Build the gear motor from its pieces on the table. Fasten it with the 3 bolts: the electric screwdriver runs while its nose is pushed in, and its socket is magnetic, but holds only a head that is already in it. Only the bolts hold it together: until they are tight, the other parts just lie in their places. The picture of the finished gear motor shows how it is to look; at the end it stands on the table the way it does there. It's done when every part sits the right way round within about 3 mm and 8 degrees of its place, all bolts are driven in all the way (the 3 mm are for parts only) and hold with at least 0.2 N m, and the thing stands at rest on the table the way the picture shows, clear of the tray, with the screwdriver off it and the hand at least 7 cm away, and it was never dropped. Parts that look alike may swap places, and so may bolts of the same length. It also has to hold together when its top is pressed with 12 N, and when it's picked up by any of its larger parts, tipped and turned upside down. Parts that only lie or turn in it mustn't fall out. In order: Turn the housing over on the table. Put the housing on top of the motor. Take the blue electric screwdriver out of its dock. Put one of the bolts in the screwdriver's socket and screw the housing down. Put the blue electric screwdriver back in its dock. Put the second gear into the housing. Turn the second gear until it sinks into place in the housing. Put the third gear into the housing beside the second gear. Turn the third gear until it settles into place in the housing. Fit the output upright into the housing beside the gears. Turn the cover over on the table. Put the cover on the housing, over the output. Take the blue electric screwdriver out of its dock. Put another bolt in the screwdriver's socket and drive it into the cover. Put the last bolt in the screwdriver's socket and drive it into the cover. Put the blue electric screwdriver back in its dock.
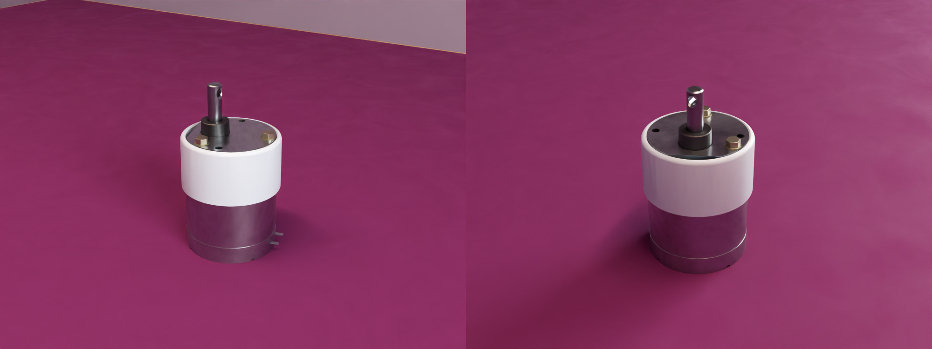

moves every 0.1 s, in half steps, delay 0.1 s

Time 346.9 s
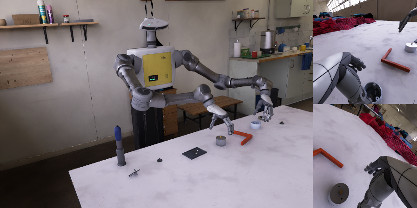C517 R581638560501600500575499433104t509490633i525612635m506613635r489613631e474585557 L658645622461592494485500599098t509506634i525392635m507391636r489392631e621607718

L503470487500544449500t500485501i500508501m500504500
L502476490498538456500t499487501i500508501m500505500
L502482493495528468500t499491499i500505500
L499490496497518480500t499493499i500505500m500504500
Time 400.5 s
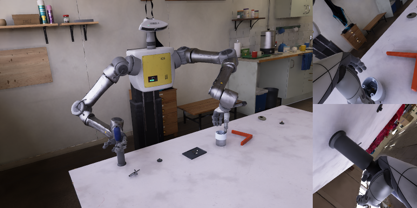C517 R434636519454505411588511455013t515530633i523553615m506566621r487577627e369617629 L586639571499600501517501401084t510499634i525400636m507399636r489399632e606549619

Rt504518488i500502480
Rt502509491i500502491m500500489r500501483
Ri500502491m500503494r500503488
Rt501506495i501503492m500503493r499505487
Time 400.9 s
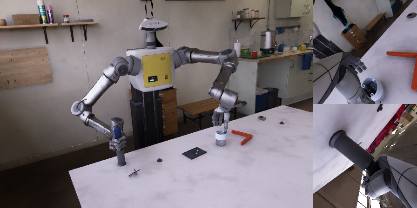C517 R434636519454505411588511455000t523565616i522543575m506541574r490537574e369617629 L586639571499600501517501401084t510499634i525400636m507399636r489399632e606549619

R501494504i501504492r499506488
R503488503i501504491m500504492r499507487
R503476503t501506497r499507486
R504460505i500505490m500505492r499508486
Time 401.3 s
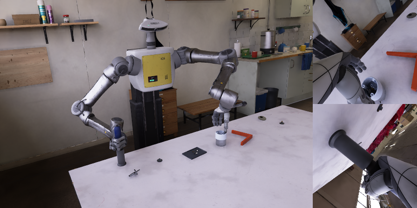C517 R434636519454504411588512455000t523565614i522543574m506541573r490536572e369617629 L586639571499600501517501401084t510499634i525400636m507399636r489399632e606549619

R501444504502500499500m500506492r499509486
R500426503i500506490m500506492r499510485e479468471
R498416501i500506489m500507491
R501412502i500507489r499510485
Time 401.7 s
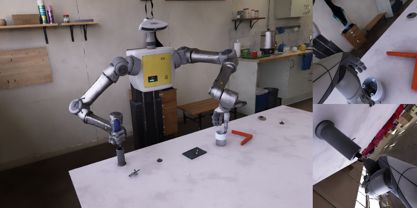C517 R434625519454505411588511455000t523565615i522542573m506540572r490535571e366613626 L586639571499600501517501401084t510499634i525400636m507399636r489399632e606549619

R504418502m500508492
R504436502m500509492e490468465
R501456502
R501476502m499510491r499511485
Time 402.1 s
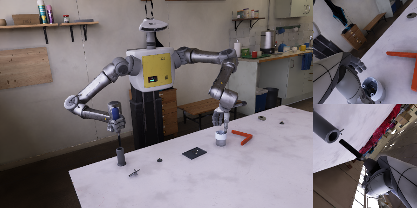C517 R434610519454505411589512455000t523565615i522542572m506540571r490535570e362605619 L586639571499600501517501401084t510499634i525400636m507399636r489399632e606549619

hold
Ri500507489
hold
Rm500510492
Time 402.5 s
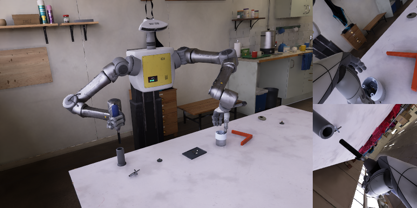C517 R435607518454505411588511455000t523565615i522542572m506540571r490534569e361604618 L586639571499600501517501401084t510499634i525400636m507399636r489399632e606549619

hold
hold
Rr498511487
hold
hold
Ri501507488
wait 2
Rr498512488
Ri500507488
hold
Rr499512488
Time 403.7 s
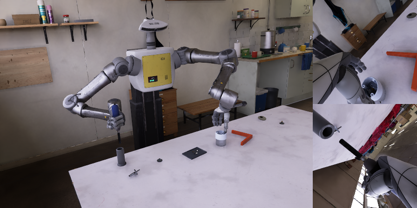C517 R434607518454505411588511455000t523565615i522542572m506541572r490534569e362604618 L586639571499600501517501401084t510499634i525400636m507399636r489399632e606549619

hold
Rm499509492
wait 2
Lm499501499
Lt500501500i499498500m499508499r500502500
Lt499505500i496494500m498530489r499520496
Lt499508500i494490499m499545469r499549476
Lt498509499i493491498m501544455r500554450
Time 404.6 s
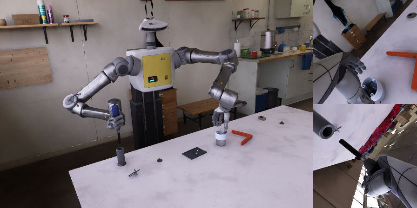C517 R434607518454505411588511455000t523565615i522542572m506541572r490535569e362604618 L586639571499600501517501401081t510501634i523397636m506409633r488404631e606549619

Lt499506499m501525460r502534446
Ri500506487 Lm501507477r502510464
Lm501501490
Lm500500495r500500496
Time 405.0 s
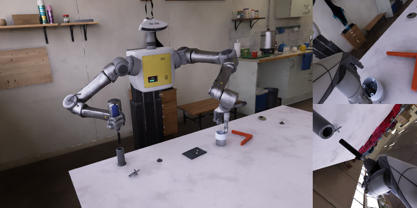C517 R434607518454505411588511455000t523565615i522542572m506541572r490535569e362604618 L586639571499600501517501401073t509510633i516388634m506453586r489457575e606549619

hold
Rm500509491
hold
hold
Rr498512488
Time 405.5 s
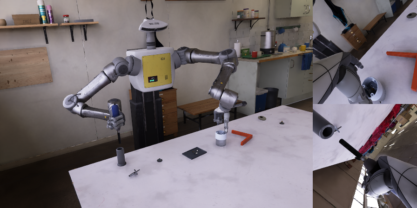C517 R434607518454505411588511455000t523565615i522542572m506540572r490534569e362604618 L586639571499600501517501401073t509510633i516388634m506453581r489457571e606549619

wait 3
Lt500498501i500502501
L496498498500498500500t500499501i500501501
L491498495500492500500t501497500i500505501
L481500489500484500500t501497500
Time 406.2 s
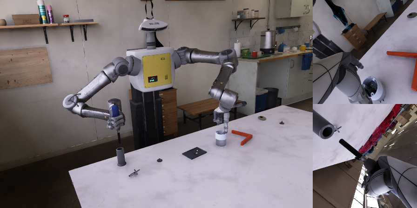C517 R435607518454505411588511455000t523565615i522542571m506540571r490535570e362604618 L586639571499600501518501402072t509509634i516389635m506453581r489457571e605549619

L473500483500478500500t501496500i500504500
Rm500510492 L464502478500472500500t501495500i500499499
L462502474499468498500t501493500i500499498
L459502474497466500500i500502498e473510483
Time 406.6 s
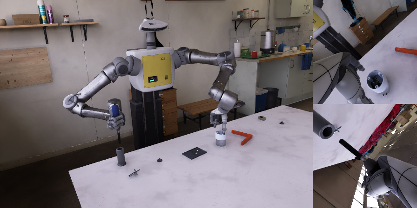C517 R434607518454505411588511455000t523565615i522542571m506540572r490535570e362604618 L580639567500600502534502406061t510503634i517398637m506453581r489457571e602552617

Rm499510492r498511487e502500496 L460502473498466501500t501494500i500504498
R501496504502500499500 L459502474498466501500t501494500i500507499e472512481
L457504473498466501500t501493499i499508497
L459494469498466501500t502492496i500510494
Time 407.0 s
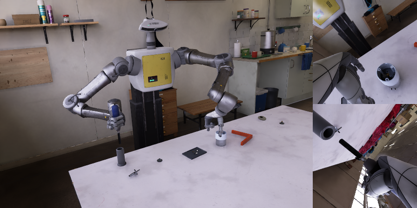C517 R435607518454505411588511455000t523565615i522542571m506541572r490534569e362604618 L571640561500600501556501417051t511495634i517403635m506453581r489457571e597554614

L460500473498466501500t502491492i500507494
Rr499512487 L460500473498466501500t502490490i500507493
L459500474500466500500t502490492i500508493e478506489
L459500474500466500500t502490496i501510495
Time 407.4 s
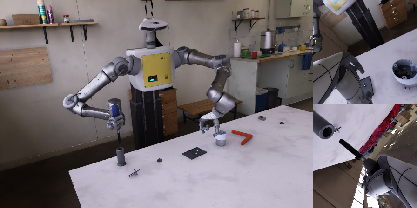C517 R434607518454505411588511455000t523565615i522542571m506541572r490534569e362604618 L562641554499600501575501434033t514483625i516415627m506453581r489457571e593556611

Rr499512488 L456500474497466500500i501510498
L457498473497466500500i501510500
L459500474498466501500t500497500i500505500e482502491
Re503498497 L459500474498466501500t501497500i501505500
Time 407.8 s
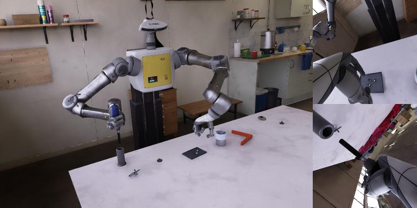C517 R434607518454505411588511455000t523565615i522542571m506541572r490534569e361604618 L553641548500600501589501454019t515475622i517427624m506453580r489457571e590556609

L459500474498466501500t501495500i501505500
L462498474498466501500t501494500
Rm500510492 L463504476498466501500i500505500
L464500478497470500500t501495500i500504500
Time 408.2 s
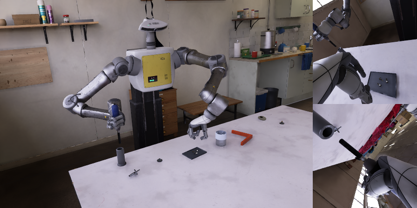C517 R434607518454505411588511455000t523565615i522542571m506541572r490534569e362604618 L545641542499600501597501477011t516470622i518432624m506453580r489457571e587555608

L468500482497474500500t501495500
L477500488497482500500t500497499i500503499m500500499
Rr498512488 L488500494498488501500t501492497i502509496m500500497r500500497
L496498498t500499500i500501500m501500500r501500500
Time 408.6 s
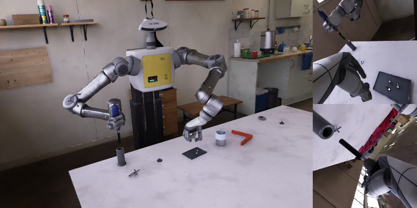C517 R434607518454505411588511455000t523565615i522542571m506541572r490534569e362604618 L538642538500600501600500494004t517465622i519435624m507453580r489457571e585555607

Lm500500501r500500501
hold
hold
Rm500509491
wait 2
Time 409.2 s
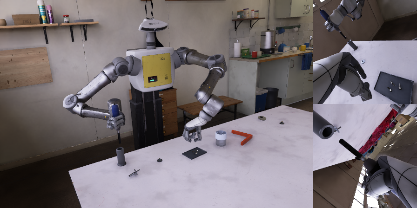C517 R434607518454505411588511455000t523565615i522542571m506541572r490534569e362604618 L538642537499600500600501495003t517464622i519436624m507453580r489457572e585555607

hold
hold
hold
Ri499507488r499512489
hold
hold
Ri500507488
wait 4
Rm499510492
hold
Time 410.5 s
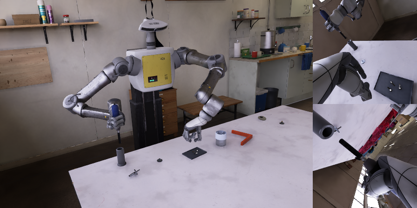C517 R434607518454505411588511455000t523565615i521542572m506541572r490535569e362604618 L538642537499600500600501495003t517464622i519436624m507453580r489457572e585555607

hold
Ri501507488
Rr498511488
hold
hold
hold
Rm500509491
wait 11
Rr499512488
hold
hold
hold
hold
Ri500507488
hold
hold
hold
L501498504500498500500
L502498506500490500500
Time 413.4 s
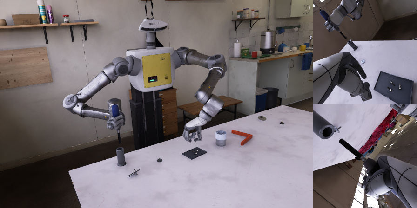C517 R434607518454505411588511455000t523565615i522542572m506541572r490535569e362604618 L538642537499600500600501495003t517464622i519436624m507453580r489457572e585555607

Rr499511487 L505500509500480500500
L506502513503466500500e523476510
L508502517504452502500e534472516
Re502498496 L509504518504440502500
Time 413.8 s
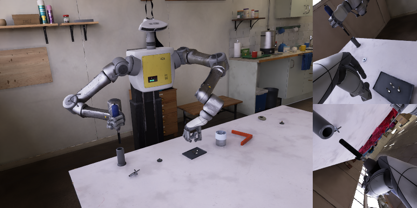C517 R434607518454505411588511455000t523565615i522542571m506540572r490534569e362604618 L539643539499600501600501509003t517464622i519436624m507453580r489457572e589552609

Rr498512488 L511504520504436502500
L509508521505440503500
L507500515503448503500
L506502513501464502500
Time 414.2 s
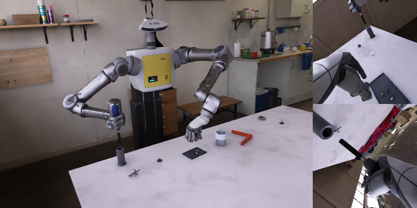C517 R435607518454505411588511455000t523565615i522542571m506540572r490534569e362604618 L540644542497600504587501550003t517464622i519436624m507453580r489457572e594540611

L505498509501478502500e486476496
L503498507
L504500505500496500500
Rr499512489
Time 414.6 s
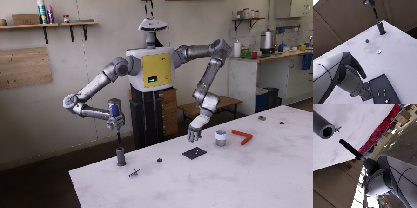C517 R434607518454505411588511455000t523565615i522542571m506540572r490534569e362604618 L541644543494600505576501565003t517464622i519436624m507453580r489457572e591533611

hold
hold
hold
L496502508501502502500
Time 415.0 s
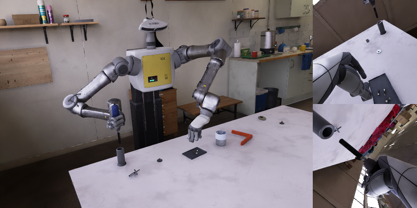C517 R434607518454505411588511455000t523565615i522542572m506541572r490535569e362604618 L541644543495600505575501566003t517464622i519436624m507453580r489457572e591533611

Rm500510492 L487510516504502502500e508524501
L477520526510504502500
Rr498512488 L466528535514504504500e515552503
L459534541518504506500e522568505
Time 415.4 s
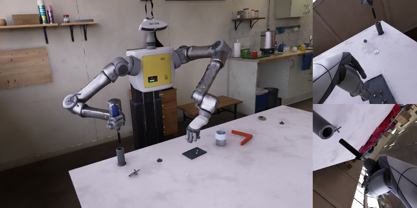C517 R434607518454505411588511455000t523565615i522542572m506541572r490535569e362604618 L538647546494599509576499565003t517464622i519436624m507453580r489457572e592536611

Re503498497 L456538548521502507500e526582510
L455538549519500505500e525590516
L455542549517496502500e528604521
L457532539513492500500e525606528
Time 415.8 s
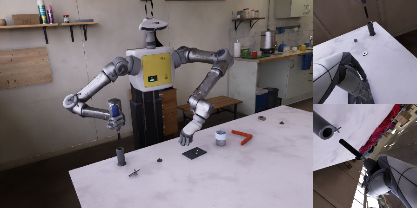C517 R434608518454505411588511455000t523565615i522542572m506541572r490534569e362604618 L529655556491597523578493563003t517464622i519436624m507453580r489457572e596551613

L464532532510486500500e523616535
L475522517506478498500e518614542
L488520507502468496500e516616549
Rm499509491 L501510494497460493500e512612557
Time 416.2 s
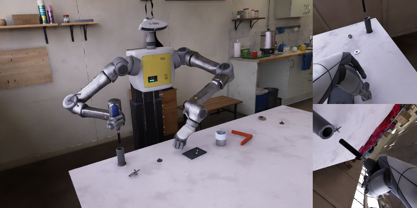C517 R434607518454505411588511455000t523565615i522542572m506541572r490534569e362604618 L521661561489595530571487569003t517464622i519436624m507453580r489457572e601573620

L516506485492452493500e508608561
L531498478489446496500e505598563
L545496476487442497500e501590566
L556492478486442496500e497582564
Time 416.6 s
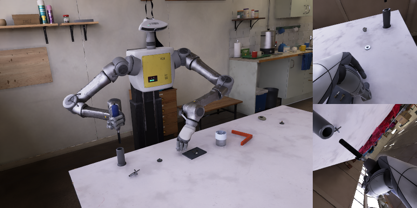C517 R434607518454505411588511455000t523565615i522542572m506541572r490534569e362604618 L524662558484596522544487589003t517464622i519436624m507453580r489457572e604594632

L562490481485444497500
L563488485486448498500e494560553
L559488491486454498500
L547490495489462499500
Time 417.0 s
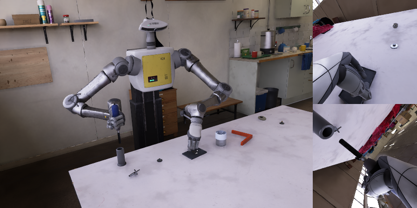C517 R434607518454505411588511455000t523565615i522542572m506541572r490534569e362604618 L536660552480598506505495600003t517464622i519436624m507453580r489457572e604609644

L534492498492474499500
L518494501496486498500
L508496501
hold
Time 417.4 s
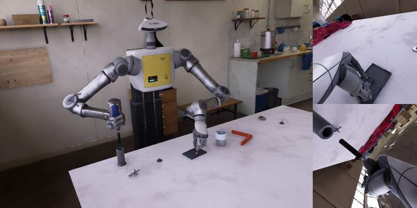C517 R434607518454505411588511455000t523565615i522542572m506541572r490534569e362604618 L544659551480598496484501599003t517464622i519436624m507453580r489457572e603614650

hold
hold
hold
L500498503
hold
hold
Rm500510492
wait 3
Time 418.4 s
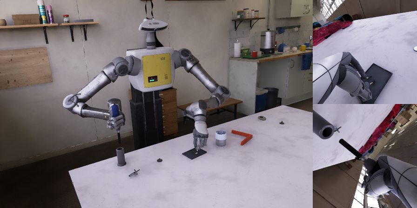C517 R434607518454505411588511455000t523565615i522542572m506541572r490535569e362604618 L544659551480598496484501599003t517464622i519436624m507453580r489457572e603614650

Rr499512488
hold
hold
Rm500509491
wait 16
Rm499509492
hold
Rr498512489
hold
hold
hold
hold
hold
hold
Rr498512488
hold
Rm500509491
hold
Rr499512488
L497502503498502501500
L494508502498504501500
L490514500498508501500
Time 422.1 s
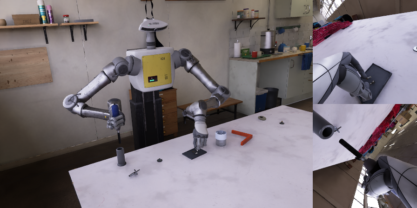C517 R434607518454505411588511455000t523565615i522542572m506541572r490535569e362604618 L543659551480598496485501599003t517464622i519436624m507453580r489457572e603614650

L487516500500510500500
L491516502
L495514504500504500500
L498512504
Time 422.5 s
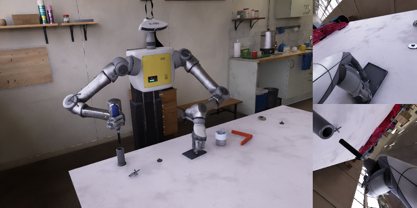C517 R434607518454505411588511455000t523565615i522542572m506541572r490535569e362604618 L541663551480598497490501599003t517464622i519436624m507453580r489457572e602615650

L500508503
L500506503
L500504503
Li500499500
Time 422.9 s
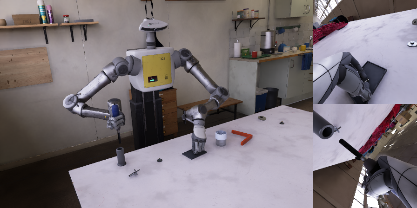C517 R434607518454505411588511455000t523565615i522542572m506541572r490535569e362604618 L541665551480598497491501600003t517464622i519436623m507453580r489457572e601616650

Lt500499500i500501500
hold
Lt500496499i500504499m500500499r500500498
Lt501493498i501507497m500500496r500500497
Lt500492498i501508497r500500497
Lt500493498m500500497r500500497
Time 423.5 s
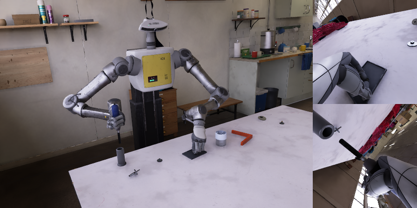C517 R434607518454505411588511455000t523565615i522542572m506541572r490535569e362604618 L541665551480598497491501600000t518460621i519439622m507453578r489457570e601616650

Lt500496499m500500497r500500497
Lt500497499m500500497r500500497
Lt500496499i501504499m500500497r500500497
Lt500495499i501505499m500500497r500499497
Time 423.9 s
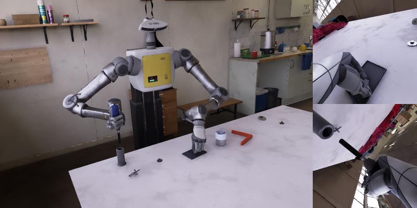C517 R434607518454505411588511455000t523565615i522542572m506541572r490535569e362604618 L541665551480598497491501600000t519457621i520442621m507453574r489457566e601616650

Lt500495498m500500497r500499497
Lt500494498i501505498m500500497r500499497
Lt500493498i500506497m500499497
L501498502t500493498r500499498
